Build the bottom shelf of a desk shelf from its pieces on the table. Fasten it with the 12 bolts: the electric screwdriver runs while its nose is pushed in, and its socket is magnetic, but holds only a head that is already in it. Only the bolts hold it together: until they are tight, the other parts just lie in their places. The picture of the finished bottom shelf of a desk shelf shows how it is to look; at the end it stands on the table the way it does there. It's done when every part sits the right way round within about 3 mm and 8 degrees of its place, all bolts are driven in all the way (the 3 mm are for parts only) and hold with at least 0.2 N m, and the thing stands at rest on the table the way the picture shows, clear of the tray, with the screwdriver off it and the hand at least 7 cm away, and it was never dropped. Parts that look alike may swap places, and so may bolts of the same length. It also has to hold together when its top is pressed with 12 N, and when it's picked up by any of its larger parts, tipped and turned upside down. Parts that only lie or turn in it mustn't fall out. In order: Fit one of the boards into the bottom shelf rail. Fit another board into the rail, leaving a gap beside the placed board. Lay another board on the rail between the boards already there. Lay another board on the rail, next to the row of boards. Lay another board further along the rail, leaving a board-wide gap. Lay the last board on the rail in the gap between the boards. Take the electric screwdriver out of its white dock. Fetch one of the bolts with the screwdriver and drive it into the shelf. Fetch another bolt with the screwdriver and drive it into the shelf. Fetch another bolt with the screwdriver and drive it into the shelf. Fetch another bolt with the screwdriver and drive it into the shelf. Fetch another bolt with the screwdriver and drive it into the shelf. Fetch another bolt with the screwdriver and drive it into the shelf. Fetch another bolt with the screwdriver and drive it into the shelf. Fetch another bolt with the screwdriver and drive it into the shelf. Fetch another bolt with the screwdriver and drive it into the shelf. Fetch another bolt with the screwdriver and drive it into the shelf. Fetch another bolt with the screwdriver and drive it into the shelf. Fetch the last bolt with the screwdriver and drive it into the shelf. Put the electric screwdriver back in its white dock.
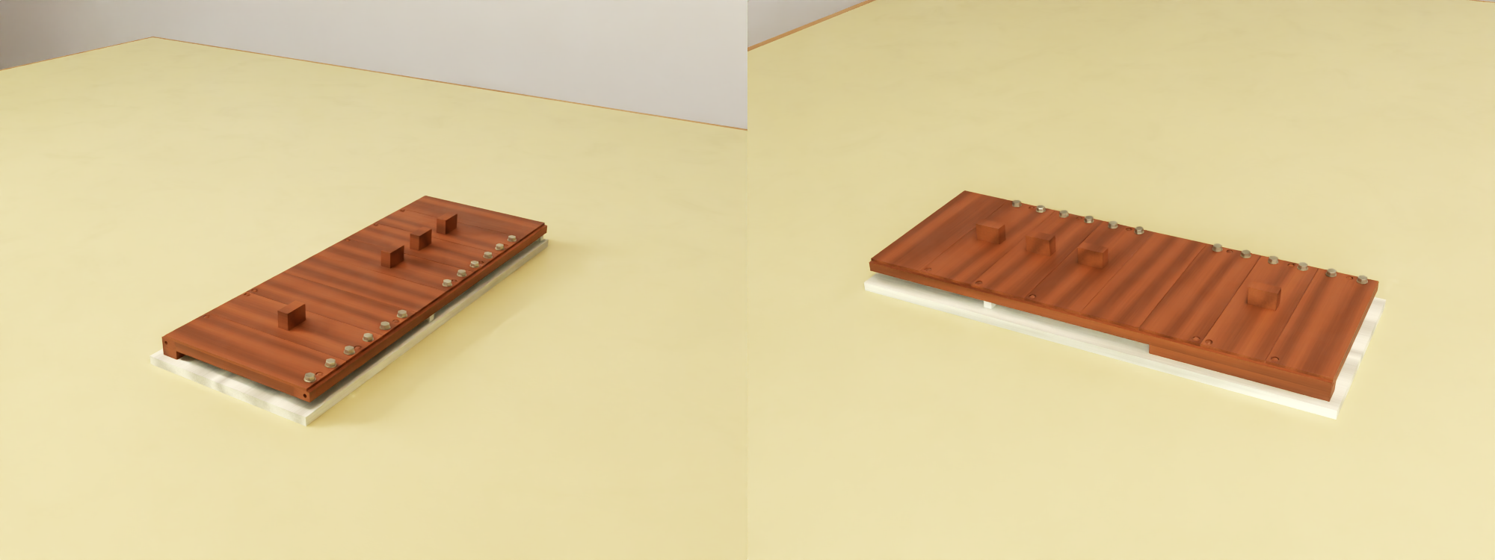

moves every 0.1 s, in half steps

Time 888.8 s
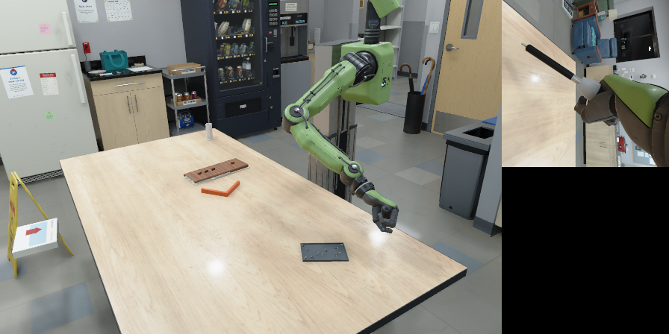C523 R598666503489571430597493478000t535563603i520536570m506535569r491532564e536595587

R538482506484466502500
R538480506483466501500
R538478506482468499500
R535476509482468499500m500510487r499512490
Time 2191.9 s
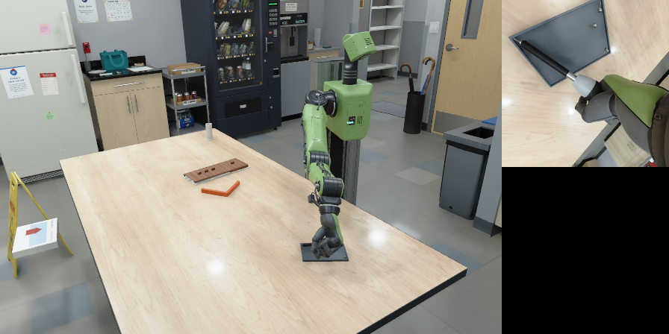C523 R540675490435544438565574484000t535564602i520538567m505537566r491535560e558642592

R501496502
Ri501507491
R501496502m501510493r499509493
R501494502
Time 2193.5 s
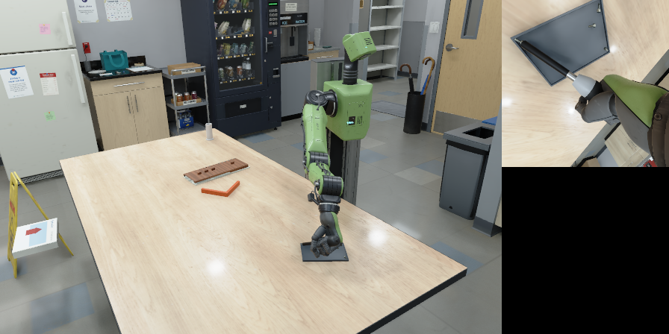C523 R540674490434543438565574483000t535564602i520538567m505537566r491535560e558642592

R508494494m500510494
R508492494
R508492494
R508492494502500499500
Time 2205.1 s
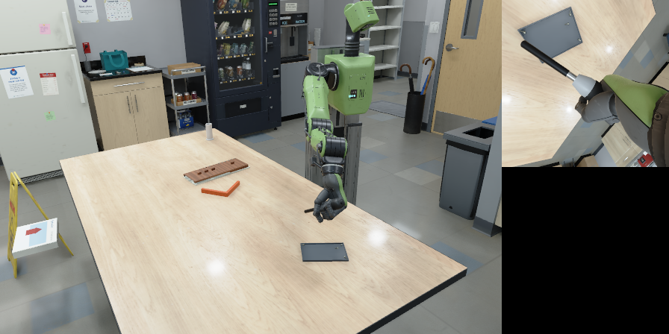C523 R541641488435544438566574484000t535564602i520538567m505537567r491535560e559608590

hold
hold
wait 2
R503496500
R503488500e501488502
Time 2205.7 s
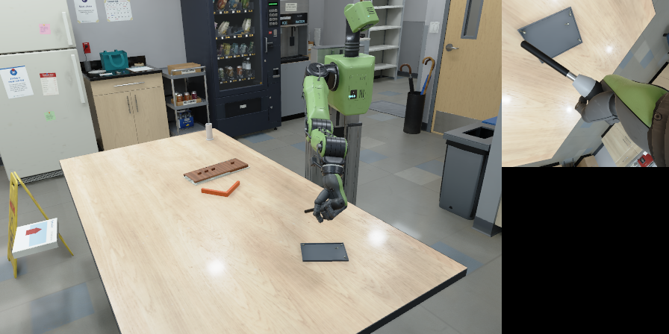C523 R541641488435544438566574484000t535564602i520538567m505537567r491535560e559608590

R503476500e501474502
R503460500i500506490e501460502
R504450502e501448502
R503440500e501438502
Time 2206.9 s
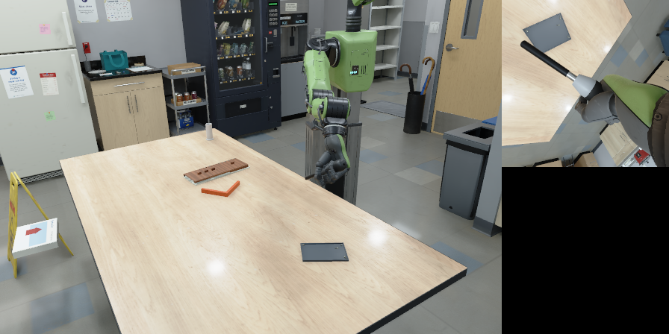C523 R541611488435545438566574485000t535564602i520538567m505537566r490535560e559580590

hold
hold
hold
hold
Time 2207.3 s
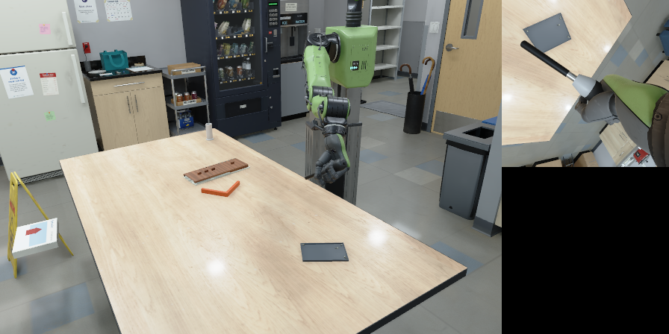C523 R541611488435544438566574484000t535564602i520538567m505537566r490535560e559578590

hold
R503494500
hold
R504496499 B500500503
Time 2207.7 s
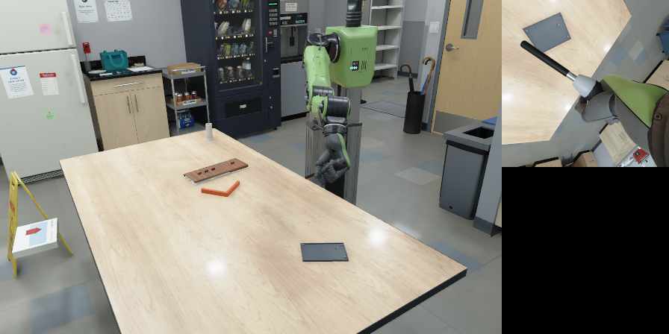C523 R541610488435544438566574484000t535564602i520538567m505537566r490535560e559578590

R515498496500498497500 B500500511
R537498492500494497500 B500500524
R561498488500488497500 B500500537
R577496485500486497500 B500500549
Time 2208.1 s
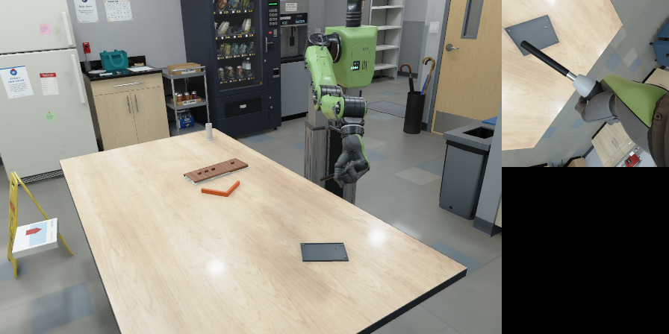C523 R560611483443545432568573491000t535564602i520538567m505537566r490535560e568577587

R580496489499486496500 B500500558
R573496494501488494500 B500500567
R564496498502488496500i501507491r499510494 B500500573
R555496503500490497500 B500500577
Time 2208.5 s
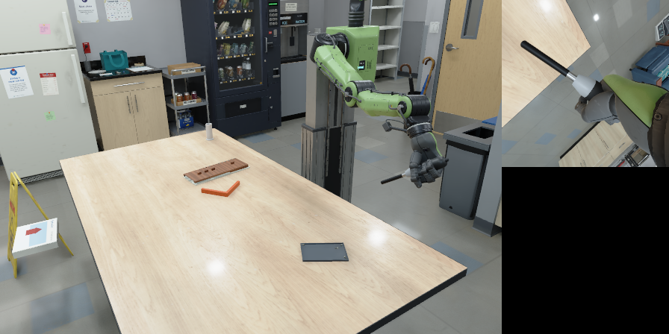C523 R608610478461546420570571508000t535564602i520538567m505537566r490535560e596572582

R545498506500492497500 B500500579
R528498506 B500500579
R514494505 B500500577
R500498503 B500500573
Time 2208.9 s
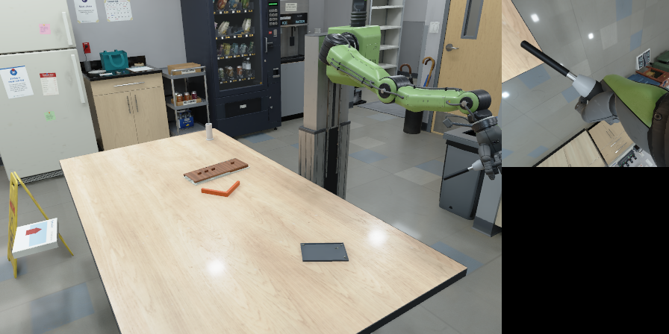C523 R664611486485546413566571526000t535564602i520538567m505537566r490535560e624570583

R486498498500502500500 B500500566
R471498492501504502500 B500500558
R461496485501508502500 B500500548
R450498478501510502500 B500500536
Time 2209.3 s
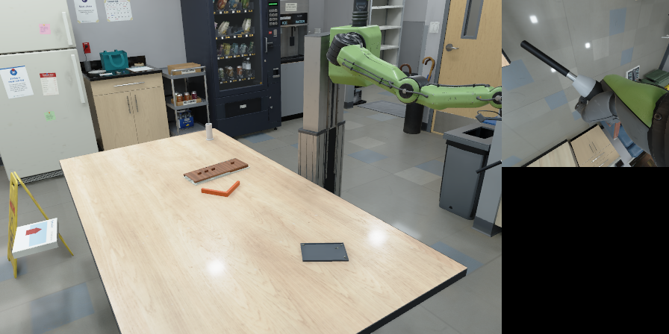C523 R699610500500546411559571537000t535564602i520538567m505537566r490535560e640572587

R438498472498512501500 B500500524
R431498467498512501500r499509493 B500500511
R431498467500514503500
R441498473500512503500
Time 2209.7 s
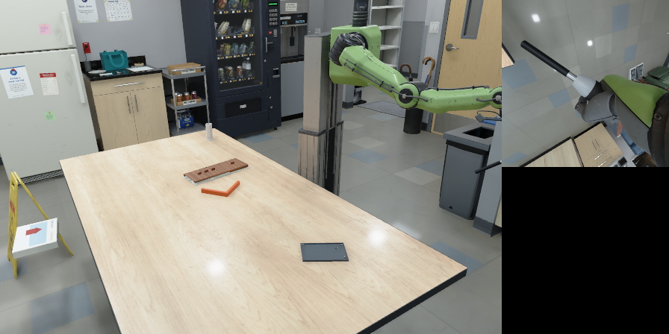C523 R694610497494545411560573533000t535564602i520538567m505537566r490535560e638577586

R462498484500508503500
R479498493i500507491
R494496499
hold
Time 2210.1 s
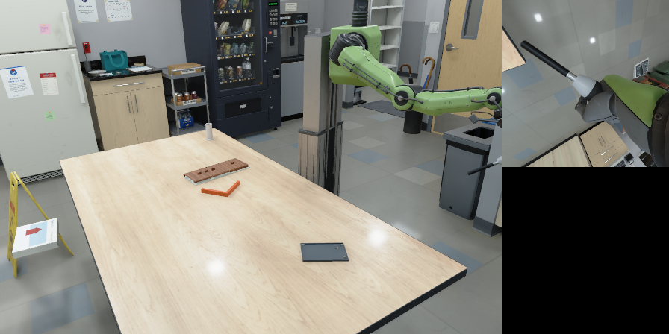C523 R688610495491544411560574530000t535564602i520538567m505537566r490535560e635578585

hold
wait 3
R501498502
hold
hold
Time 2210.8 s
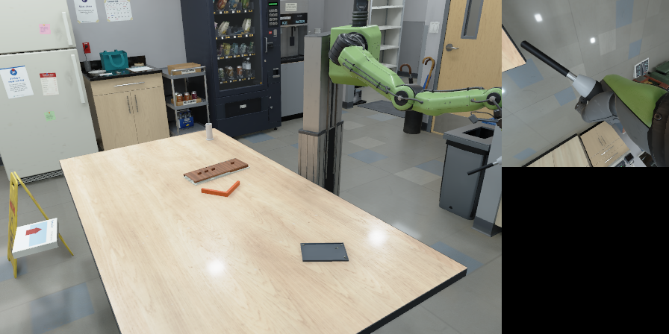C523 R687610494491544411560574530000t535564602i520538567m505537566r490535560e635578584

hold
hold
R497500502502502499500i501506491
R488506504505510496500
R478516504508518494500
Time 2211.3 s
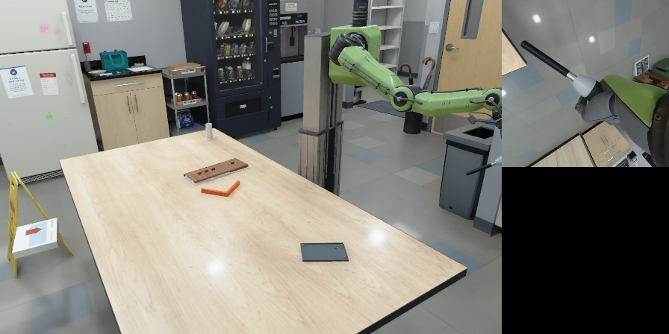C523 R686612495487546412563572529000t535564602i520538567m505537566r490535560e635579585

R468524505511526491500
R460530504513530490500
R455530504513532490500
R454530506513534490500
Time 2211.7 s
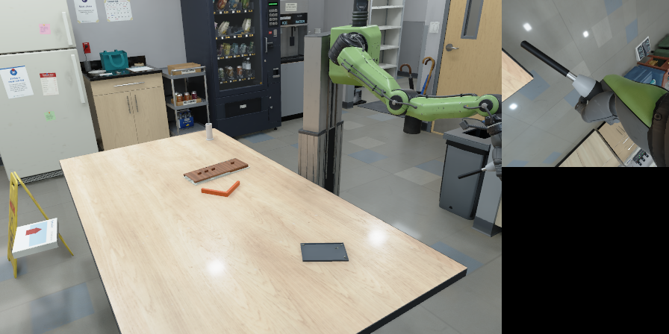C523 R676618496472554421573566519000t535564602i520538567m505537566r490535560e631582584

R454530506510534490500
R454528506510534490500
R453528508511534491500
R452526507508534491500
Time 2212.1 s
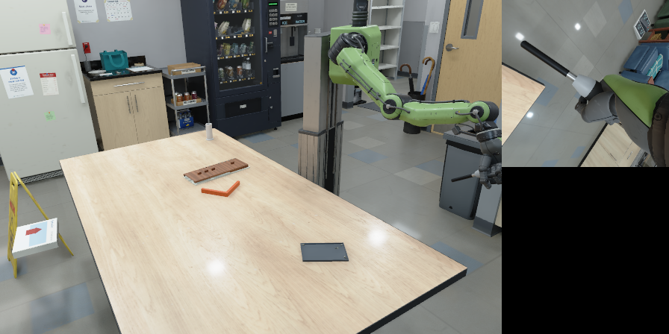C523 R665625497457561433580560504000t535564602i520538567m505537566r490535560e626586584

R452528507508534491500
R452528507508536491500
R452526507507536492500
R451526508505536494500r499510494
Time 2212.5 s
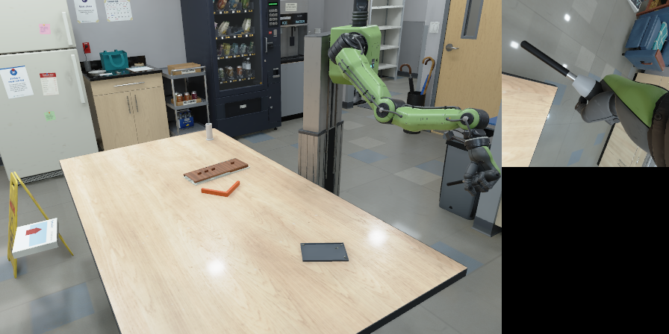C523 R654632499446567449582555485000t535564602i520538567m505537566r490535560e620590583

R451524508505536494500
R449524506504536492500
R449524506502536493500
R449524506502536493500
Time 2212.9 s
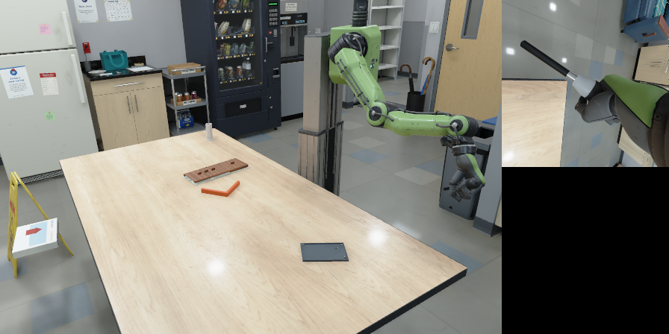C523 R642637501438570466578552465000t535564602i520538567m505537566r490535560e614593583

R449524509502536493500
R449524509501536494500
R447522511501536494500
R449520509499534496500
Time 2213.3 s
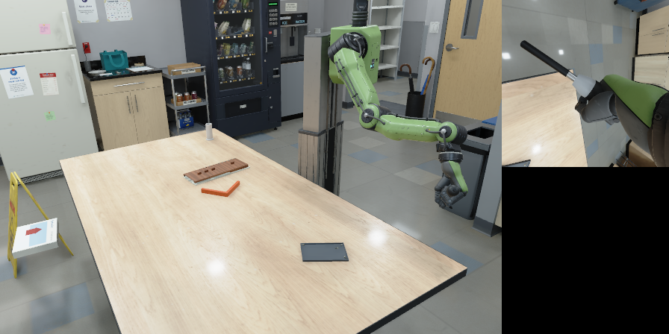C523 R631643504434573483568549445000t535564602i520538567m505537566r490535560e608596583

R449520509499536496500
R450522511498536494500
R449522512496536495500
R449522512495536496500
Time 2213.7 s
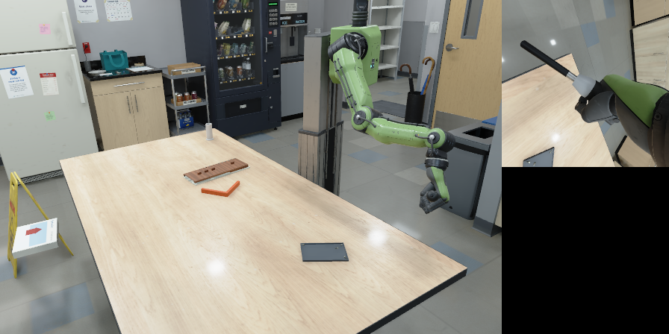C523 R619648507433574499552546428000t535564602i520538567m505537566r490535560e601598584

R447520511495536496500
R447518511495536496500
R447518513493536498500m500510494
R447518513493534498500
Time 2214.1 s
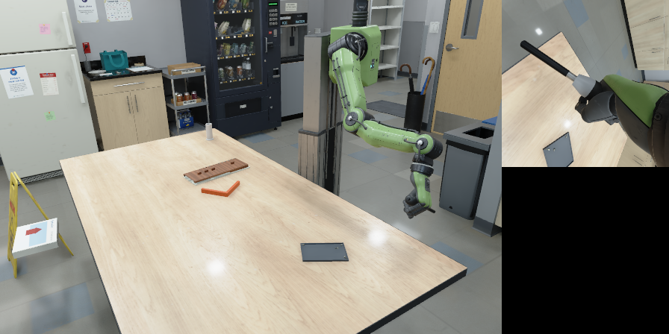C523 R608652510436576513532542415000t535564602i520538567m505537567r490535560e594600585

R447518513492534499500
R445518515492534499500
R444520516490536500500r500509493
R445520515489536499500
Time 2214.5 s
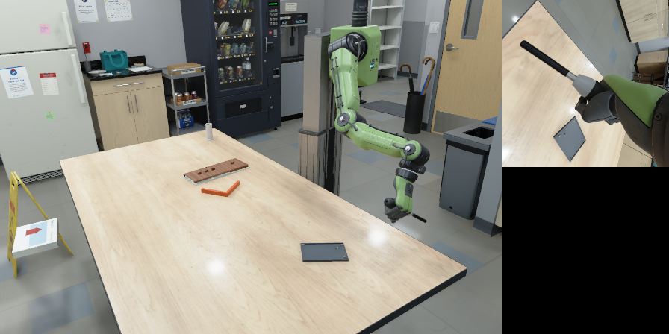C523 R596657513441577524509536407000t535564602i520538567m506537567r491535560e586601586

R445518515487534500500
R445518517488534501500r499509493
R442520520487534503500
R440520521486534501500
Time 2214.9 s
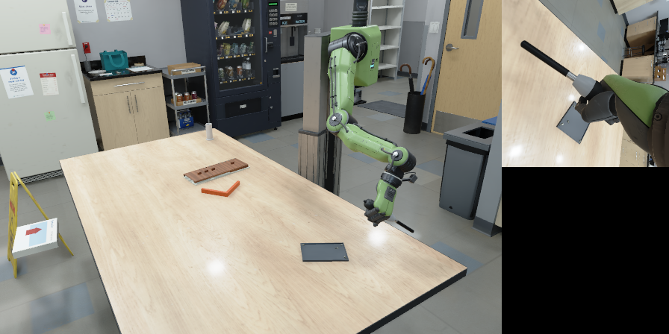C523 R584661517447579531485527405000t535564602i520538567m506537567r491535560e579602588

R443522521484532502500
R442522523485532504500
R440522527485532504500m500510493
R439524529484532505500
